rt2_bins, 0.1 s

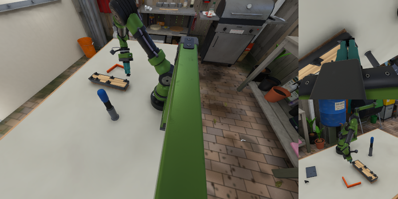R 288 -128 97, -16 45 -88, -89 31 32, 7. Camera -3 427 540, 14 -60 -78, -97 -23 0

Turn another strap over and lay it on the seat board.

0 129 138 129 142 110 135 255
